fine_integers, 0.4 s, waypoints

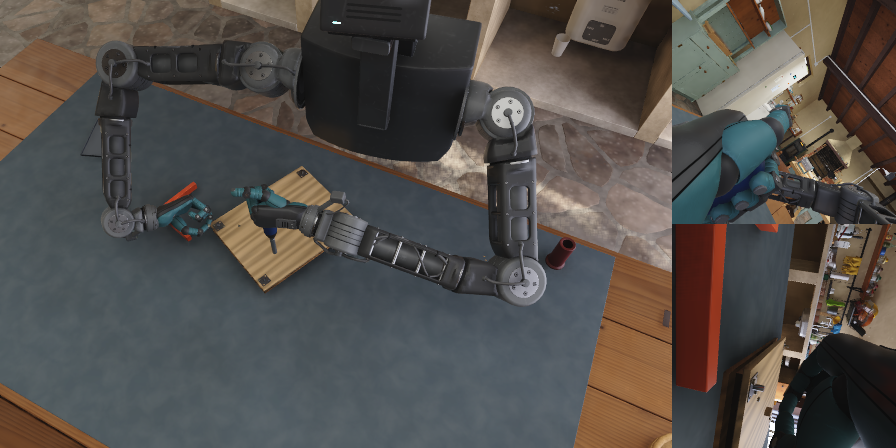R 242 -369 65, 5 89 -45, -99 10 9, 0, tips 18 39 106, 19 51 108, 7 44 67, -10 41 60. L 267 -211 346, -67 -74 6, -74 67 -5, 0, tips 55 -100 78, 22 -33 65, 5 -33 68, -11 -30 65. Base. Camera 838 128 1172, -52 -15 -84, -27 96 0
24192,-36880,6501,-14199,16655,9748,0,1791,3852,10613,1944,5113,10792,657,4404,6725,-1010,4137,6008,26672,-21075,34637,5877,-14331,7086,0,5465,-9952,7810,2227,-3266,6487,469,-3281,6788,-1085,-3025,6483,0,0,0

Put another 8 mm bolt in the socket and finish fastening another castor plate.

28391,-28564,8790,-13858,15277,10708,0,1801,4071,10499,1963,4858,10619,655,4406,6716,-1007,4139,5999,26723,-21063,34659,5900,-14392,7073,0,5455,-9950,7815,2211,-3495,6218,505,-3653,6313,-1094,-3259,6148,0,0,0
